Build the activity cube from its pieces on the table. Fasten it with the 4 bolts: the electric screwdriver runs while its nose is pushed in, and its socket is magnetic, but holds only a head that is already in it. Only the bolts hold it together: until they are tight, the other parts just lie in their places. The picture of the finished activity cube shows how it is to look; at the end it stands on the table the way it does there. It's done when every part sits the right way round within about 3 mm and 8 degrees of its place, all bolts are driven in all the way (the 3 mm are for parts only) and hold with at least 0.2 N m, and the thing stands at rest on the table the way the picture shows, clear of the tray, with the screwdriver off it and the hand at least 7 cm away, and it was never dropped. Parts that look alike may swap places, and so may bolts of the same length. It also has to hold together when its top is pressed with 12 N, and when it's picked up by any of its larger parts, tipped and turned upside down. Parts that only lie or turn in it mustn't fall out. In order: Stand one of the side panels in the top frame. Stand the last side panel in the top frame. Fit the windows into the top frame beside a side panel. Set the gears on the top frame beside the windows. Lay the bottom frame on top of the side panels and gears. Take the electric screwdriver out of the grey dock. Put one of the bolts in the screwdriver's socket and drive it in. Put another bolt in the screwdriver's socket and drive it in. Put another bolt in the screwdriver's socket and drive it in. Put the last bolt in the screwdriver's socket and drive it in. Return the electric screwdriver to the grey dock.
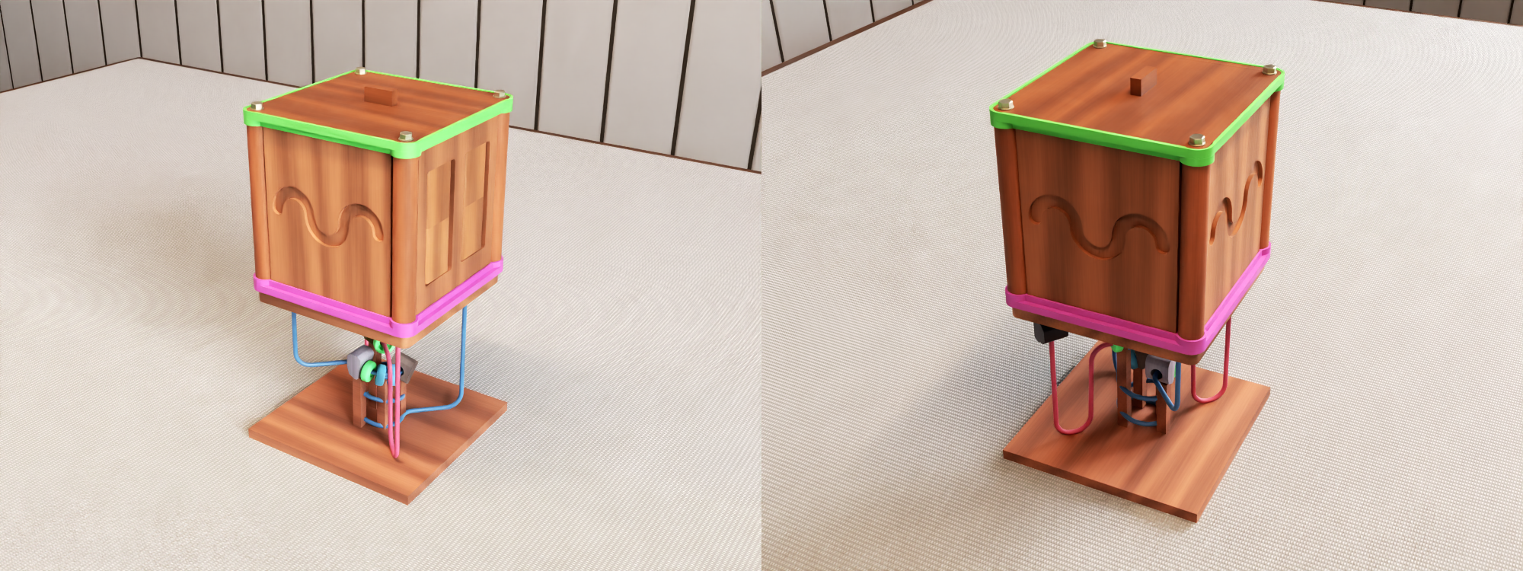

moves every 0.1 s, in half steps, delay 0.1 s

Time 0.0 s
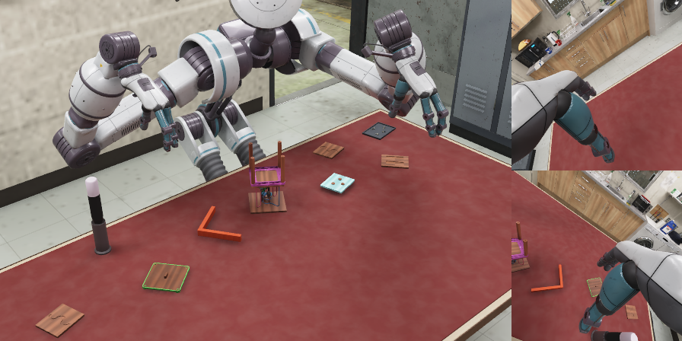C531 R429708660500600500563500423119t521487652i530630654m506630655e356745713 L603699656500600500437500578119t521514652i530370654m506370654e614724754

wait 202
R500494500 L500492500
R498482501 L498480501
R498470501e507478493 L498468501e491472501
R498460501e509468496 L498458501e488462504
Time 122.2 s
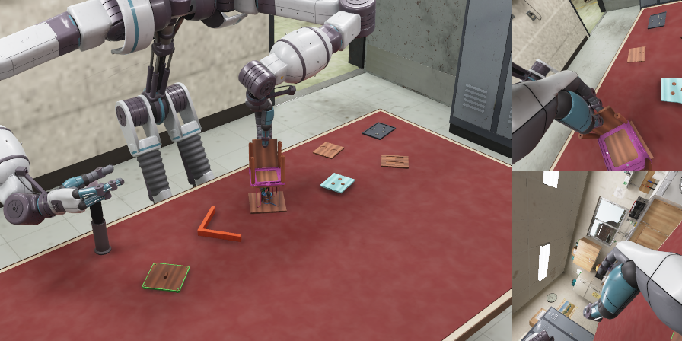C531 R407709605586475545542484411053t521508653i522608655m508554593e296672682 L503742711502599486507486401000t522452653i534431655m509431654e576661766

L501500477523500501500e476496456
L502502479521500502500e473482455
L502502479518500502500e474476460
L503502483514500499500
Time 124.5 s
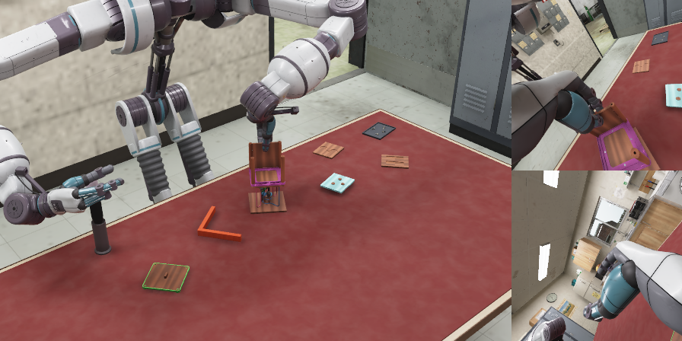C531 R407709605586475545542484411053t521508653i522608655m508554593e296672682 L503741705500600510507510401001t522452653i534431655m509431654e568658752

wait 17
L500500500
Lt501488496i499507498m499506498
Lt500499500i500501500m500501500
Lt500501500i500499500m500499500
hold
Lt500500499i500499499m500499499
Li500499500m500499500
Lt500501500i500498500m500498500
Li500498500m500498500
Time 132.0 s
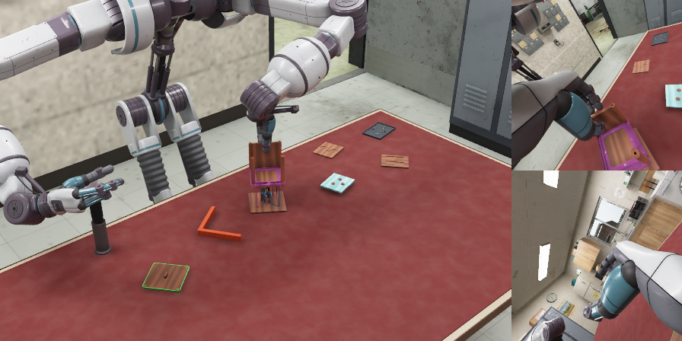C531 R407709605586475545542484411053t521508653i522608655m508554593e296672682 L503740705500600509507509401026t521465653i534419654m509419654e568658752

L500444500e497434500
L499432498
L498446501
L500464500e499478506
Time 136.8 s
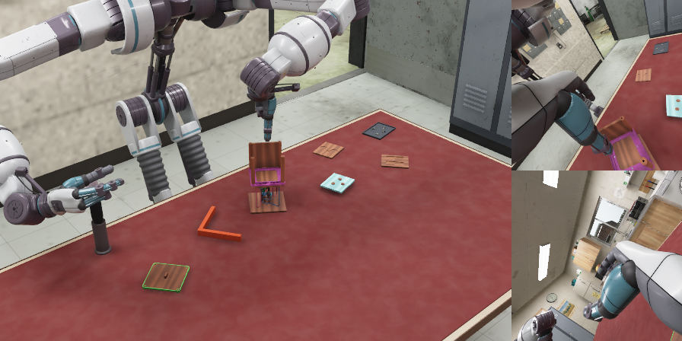C531 R407709605586475545542484411053t521508653i522608655m508554593e296672681 L504724706501600510508510401067t521502654i521384655m508446593e568643754

L545476559506474484500t500498500i500503500e530472555
L553484570507470483500t500501500i500499500
L556496575509468481500t500495500i500508500m500500499e535482573
L559512576509468481500t500485500i501516500m500501496
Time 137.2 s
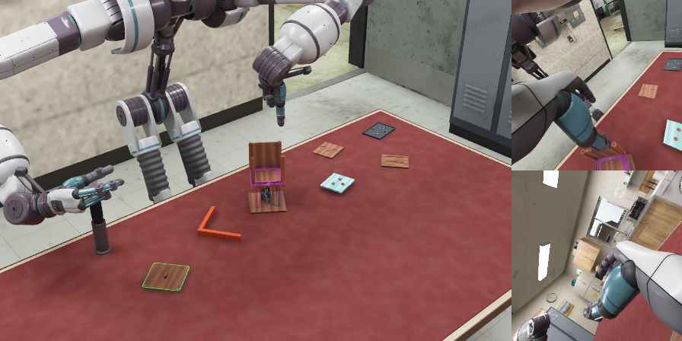C531 R407709605586475545542484411053t521508653i522608655m508554593e296671681 L513718717510599513526510404059t522496654i521389655m508446593e575637766

L559524576509470481500t501474499i502526499e531498574
Re498506504 L558538574507470483500t500503500i500494500m500500501
L555544569507472483500
L551556567508472484500e523520560
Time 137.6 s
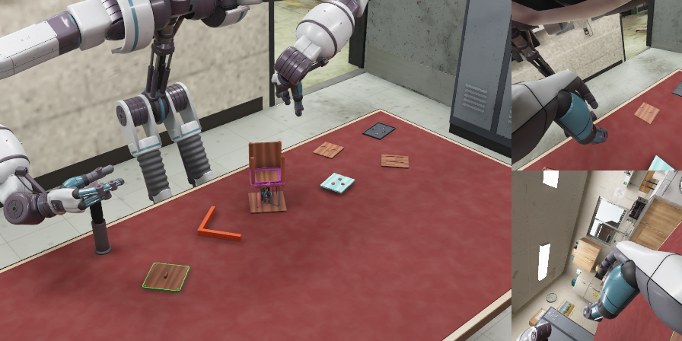C531 R408709605586475545542484411053t521508653i522608655m508554593e296671681 L526723733519596521549509413031t522478654i523408655m508446590e582636782

L551562564507474485500
L550568560506476484500
L546572558504478485500e515528548
Re502496499 L543576553505478486500
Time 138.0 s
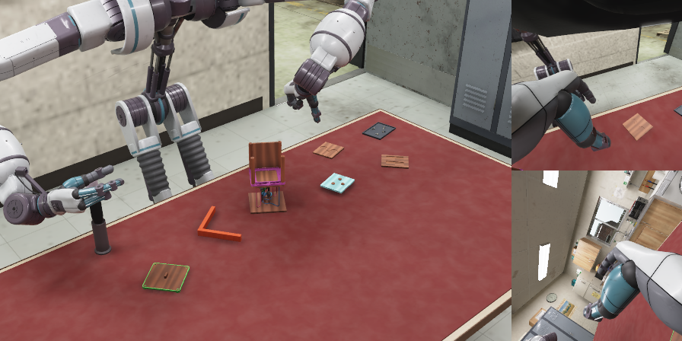C531 R407709605586475545542484411053t521508653i522608655m508554593e296672682 L538736747525592530566507425055t522494654i522391655m508446592e587642794

L539580548505480486500
L535584542503480488500
L529594541503482490500e510570535
L525582531501488492500e506570533
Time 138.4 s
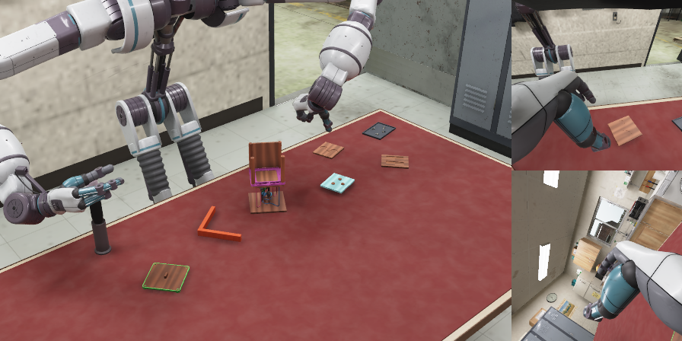C531 R407709605586475545542484411053t521508653i522608655m508554593e296672682 L546753758529588538577502436056t521494654i522390655m508446592e589649801

L518570524501494494500
L511550512
L504536505
L500516500
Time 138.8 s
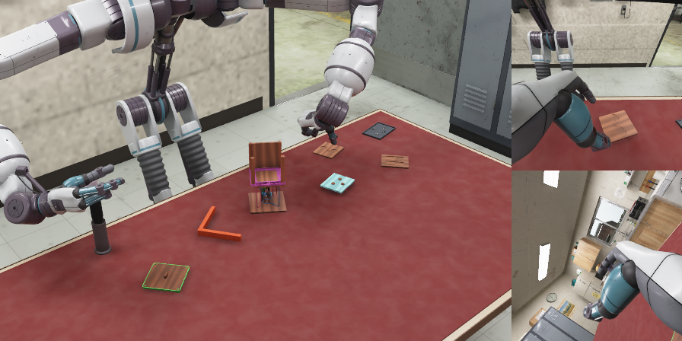C531 R408709606586475545542484411053t521508653i522608655m508554593e296672682 L551768763530586541581500441056t521494654i522390655m508446592e589661805

hold
L500502500
hold
hold
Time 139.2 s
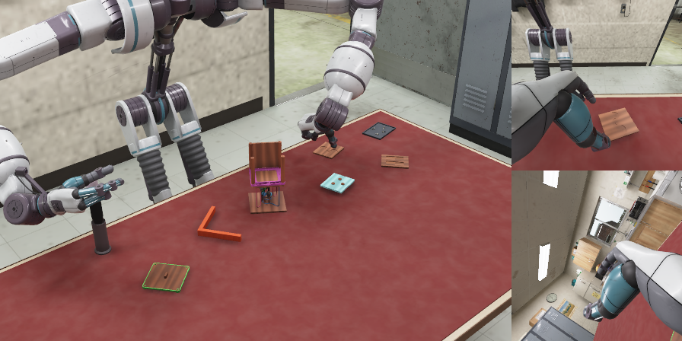C531 R407709605586475545542484411053t521508653i522608655m508554593e296672682 L551770763530586540581500441056t521494654i522390655m508446592e589662805

hold
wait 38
L501500502
L505500506
L509502513500498500500
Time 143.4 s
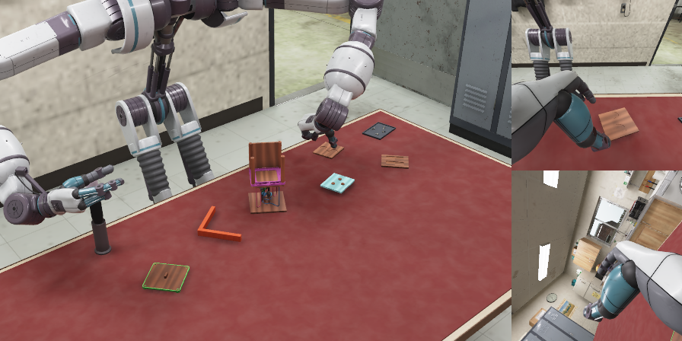C531 R407709605586475545542484411053t521508653i522608655m508554593e296672682 L551770763530586540581500441056t521494654i522390655m508446592e589662805

L514506522
L519512530
L525518539e504518546
L528526542
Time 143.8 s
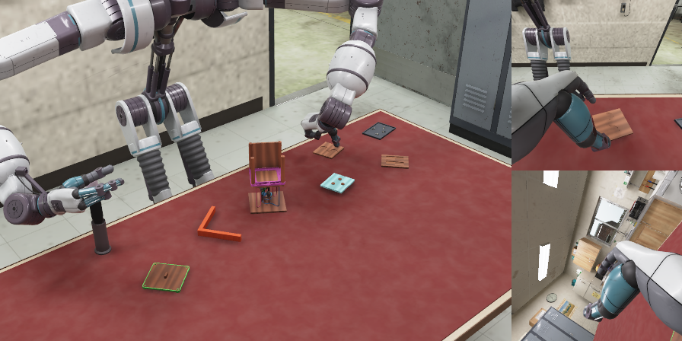C531 R407709605586475545542484411053t521508653i522608655m508554593e296672682 L554772768529587540581500442056t521494654i522390655m508446592e590663810

L524534540500498500500
L519536526
L511538515
L506530505
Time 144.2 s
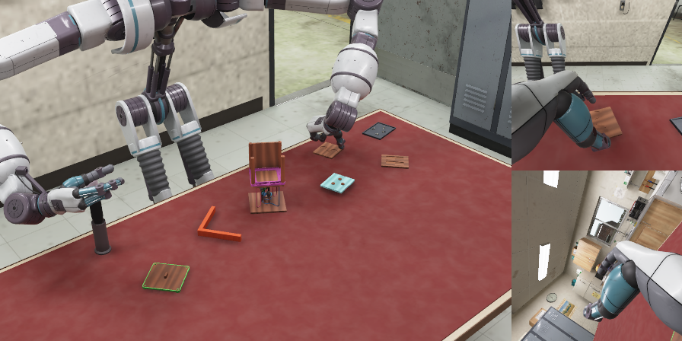C531 R408709606586475545542484411053t521508653i522608655m508554593e296672682 L559779776529587541582500443056t522494654i522390655m508446592e590667817

L503518500
L500510500
hold
hold
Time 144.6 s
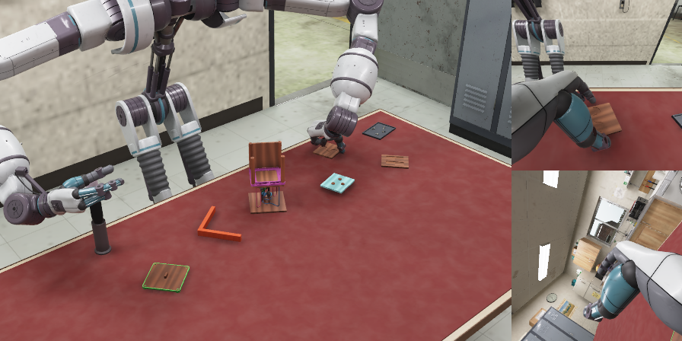C531 R407709605586475545542484411053t521508653i522608655m508554593e296672682 L560783776529586541582500442056t522494654i522390655m508446592e590669817

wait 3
L500502500
hold
L500504500
hold
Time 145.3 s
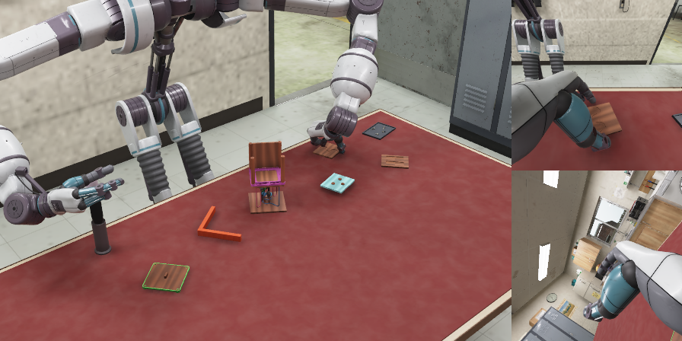C531 R407709605586475545542484411053t521508653i522608655m508554593e296672682 L560783776529587541582500442056t522494654i522390655m508446592e590670817

L500502500
L500502500
Lt500497500i500503500
Lt500493500i500507500
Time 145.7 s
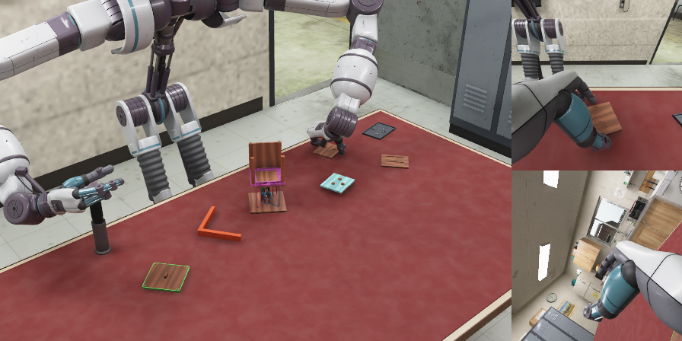C531 R407709605586475545542484411053t521508653i522608655m508554593e296672682 L560784776529587541582500442056t522494654i522390655m508446592e590670816

Lt500490500i500510500
Lt500490500i500510500
Lt500491500i500510500
Lt500491500i500498500
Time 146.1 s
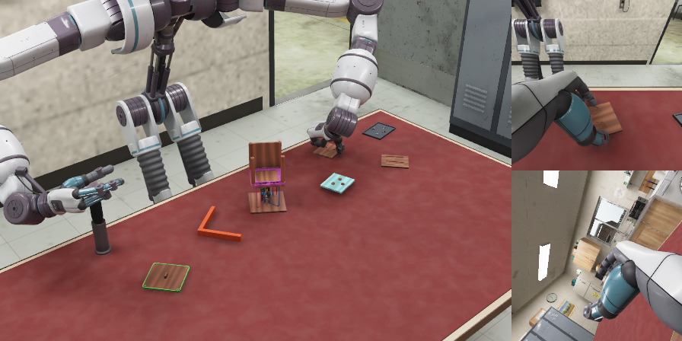C531 R407709605586475545542484411053t521508653i522608655m508554593e296672682 L560784776529587541582500442041t522484654i522400655m508446592e590670816

L500502500t500491500
Lt500501499i500502499
Lt499499499i500510499m500500499
Lt499495499i501515499m500500496
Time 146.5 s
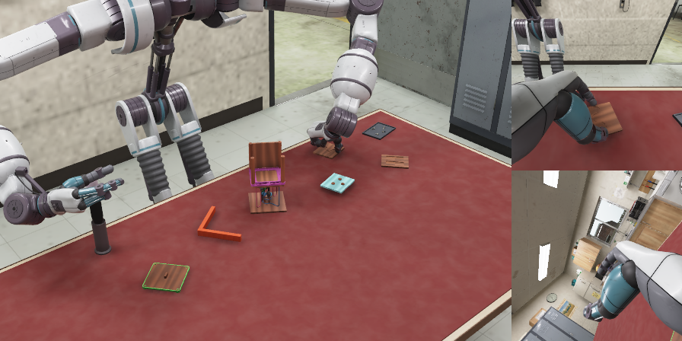C531 R407709605586475545542484411053t521508653i522608655m508554593e296672682 L560784776529587541582500442035t523478653i522401655m508446592e590670816

Lt499490499i501515499
Lt500489499m500500496
Li501513498m500500496
Lm500500496
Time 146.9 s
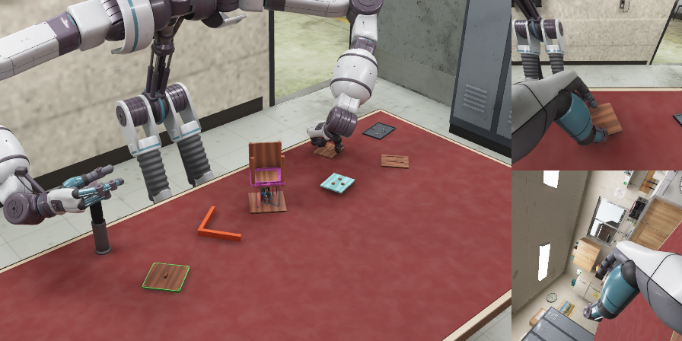C531 R407709605586475545542484411053t521508653i522608655m508554593e296672682 L559784776529587541582500442033t522479653i522406655m508446587e590670816

Lm500500496
Lm500500496
Lm500500496
Lm500500496
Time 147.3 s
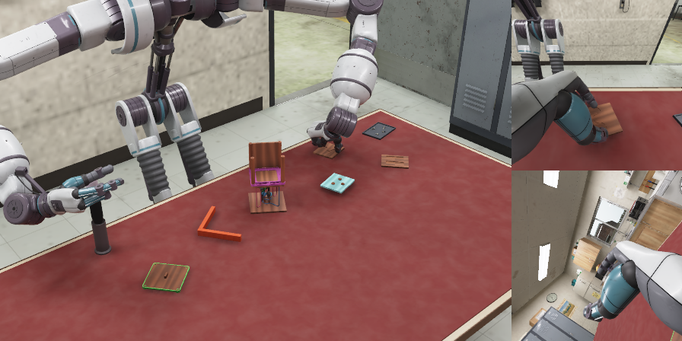C531 R407709605586475545542484411053t521508653i522608655m508554593e296672682 L559784776529587541582500442033t522479653i522406655m508445583e590670816

Lm500499497
hold
hold
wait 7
Le448706636
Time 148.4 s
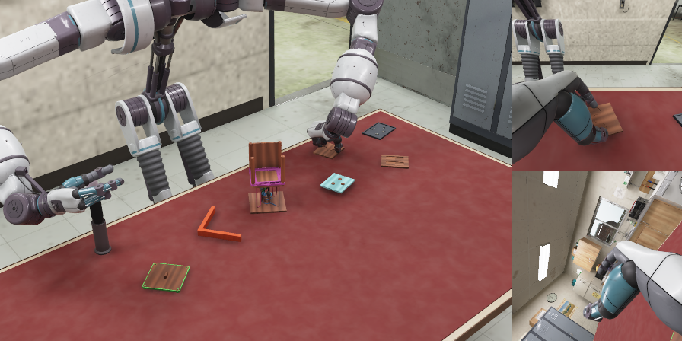C531 R407709605586475545542484411053t521508653i522608655m508554593e296672682 L559784776529587541582500442033t522479653i522406655m508444579e590670816

hold
Rt500496501i502505501m500501510
Rt500489501i506513501m498510534
Rt500483499i508514500m499542555
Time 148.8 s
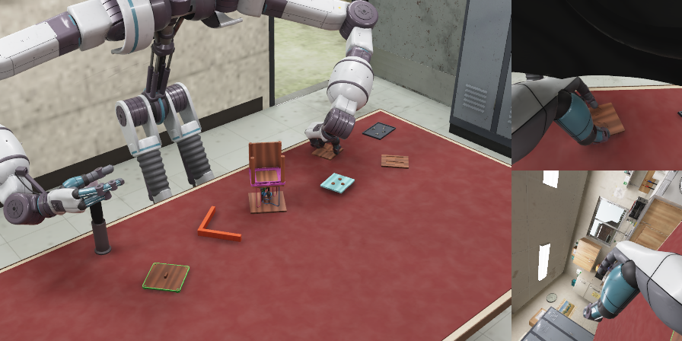C531 R407709606586475545542484411057t521505654i522612655m508554598e296672681 L557784774528587540581501441034t524480654i522408654m508444579e587687826

Rt500483497i508511499m499572549
Rt500489498i507508499m501565527
Ri504506499m503533506
Ri502504499m502513500
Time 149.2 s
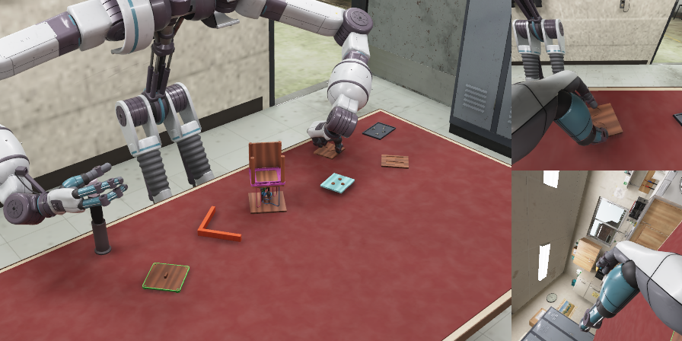C531 R407709605586475545542484411119t521487652i532627654m507623655e296672681 L559784776529587541582500443034t522480654i522407654m508444579e584696833

hold
hold
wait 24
L501502502
L501500502e503492498
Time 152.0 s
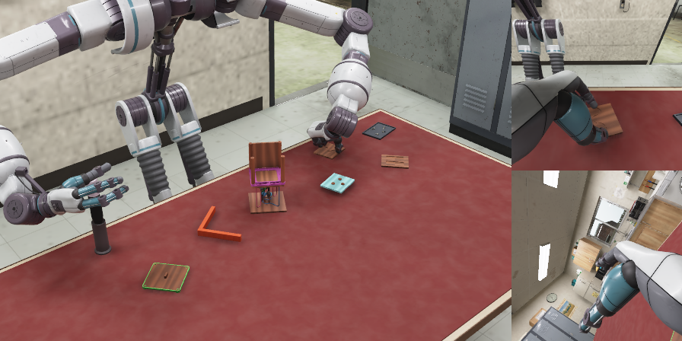C531 R407709605586475545542484411119t521486652i533627655m509630655e296672681 L559784776529587541582500443034t522480654i522407654m508444579e584696833

L501498502
L500496500e505484494
L500494500
L500492500
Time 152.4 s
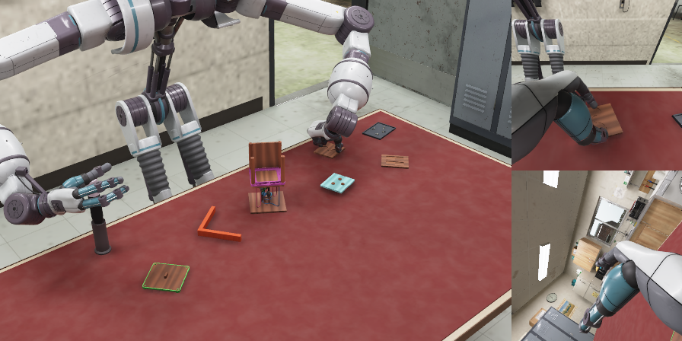C531 R408709605586475545542484411119t521486652i533627655m509630655e296672681 L560783776529587541582500442034t522480654i522407654m508444579e584694833

L500486500
L500472500
L500460500e508474504
L498456501e512462499
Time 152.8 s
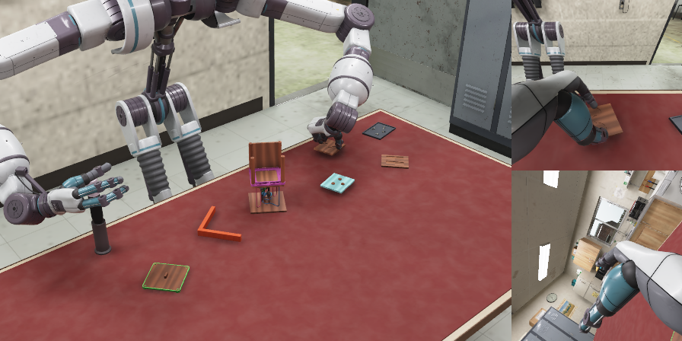C531 R408709605586475545542484411119t521486652i533627655m509630655e296672681 L560779776529587540582500442034t522480654i522407654m508444579e585692833

L500462500e512462496
L500478500
hold
hold
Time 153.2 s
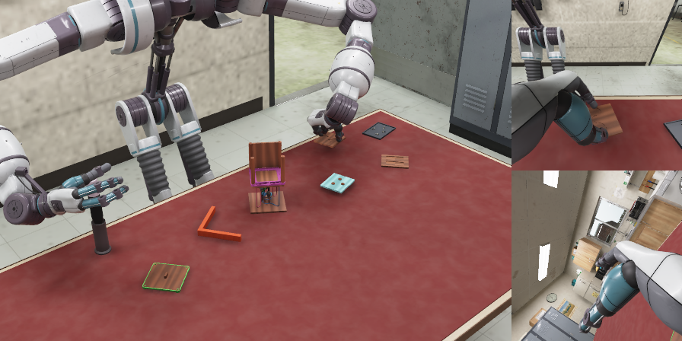C531 R407709605586475545542484411119t521486652i533627655m509630655e296672682 L559772776529587540582499442034t522480654i522407654m508444579e587685833

hold
hold
Re495518511
Re490542524
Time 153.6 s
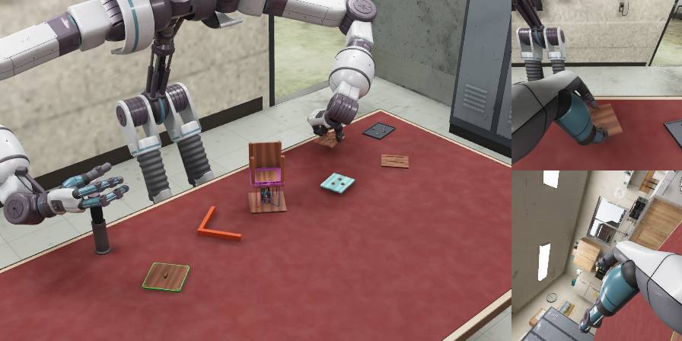C531 R408709605586475545542484411119t521486652i533627655m509630655e296672682 L560772776529587541582500442034t522480654i522407654m508444579e587685833

Re487558534
Re490562534
Re492562533
Re496560532
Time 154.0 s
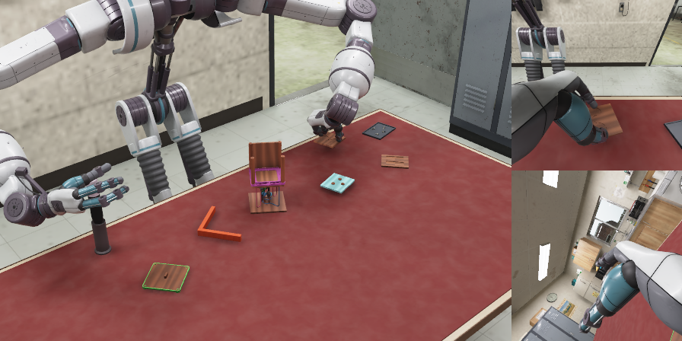C531 R408709605585475545543483411119t521486652i533627655m509630655e294685689 L560772776529587541582499442034t522480654i522407654m508444579e587685833

Re499562533 L500502500
Re502560530
Re502546523
hold
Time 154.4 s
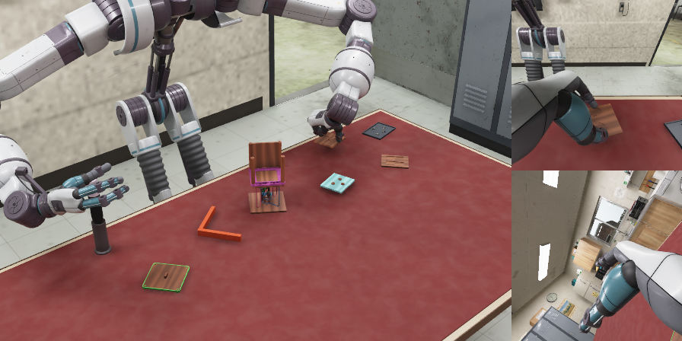C531 R407709605586475545542484411119t521486652i533627655m509630655e294695694 L560773776529587541582500442034t522480654i522407654m508444579e587685833

hold
hold
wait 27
Rt500506502i501499500m500498500 L500498500
R500496500t500510502i501496500m500494500 L500490497
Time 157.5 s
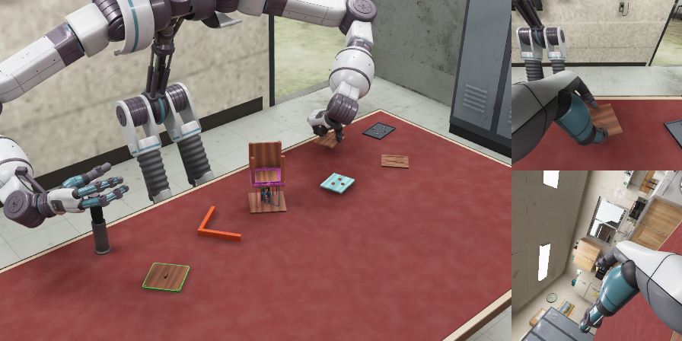C531 R407709605586475545542484411119t521487652i533627655m509630655e294698695 L560772776529587541582500442034t522480654i522407654m508444579e587685833

R502490499t500513501i500493500m500491500e497478490 L500482493500498500500
R505480494500498500500t500512500i500494499m500490500e500456476 L499476486502492496500
R513474488500494500500t500509499m500489500e505444462 L499474478503484490500
R526468481500490500500t500509500i500496499m500489500e518436446 L499472471504476485500
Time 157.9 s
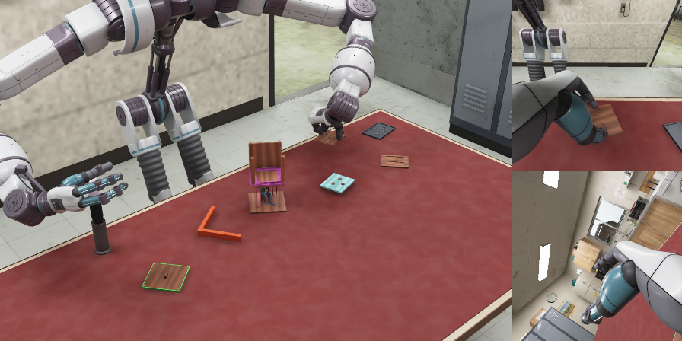C531 R408707605585475545543484411099t521500654i533617656m509622655e293693693 L559769775529586542583499444034t522480654i522407654m508444579e587684833

R535468480501486502500t500509500i500494499m500489500e526436440 L498474467506472481500
R536466482500486503500t500511500i500491500m500489500e528450446 L500474466506472481500
R533480484500490503500t500511500i500490500m500489500 L499480471506476484500
R535484487501490502500t500510500i500490500m500489500 L499478471504476485500
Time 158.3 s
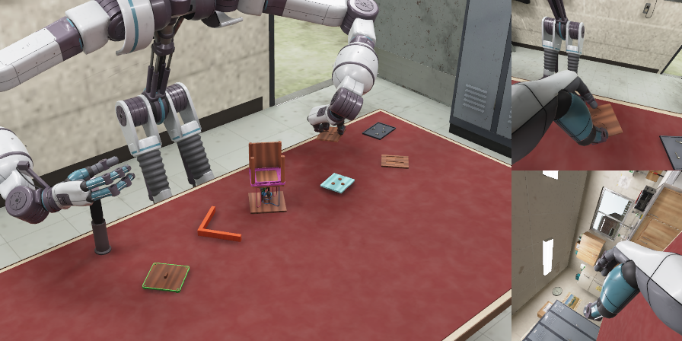C531 R414700601581476553550484415078t521511653i533610655m509608655e298681681 L559763768531581550591489460034t522480654i522407654m508444579e588683828

R541482488501488502500t500509500i500490500m500489500 L500474466504474485500
R545486490500488503500t500508500i500490500m500489500 L499478464506472484500
R547490491498490501500t500508500i500489500m500489500e533518474 L500480463506472484500
R544492493501490502500t500509500i500489500m500489500e532498469 L500482466507472485500
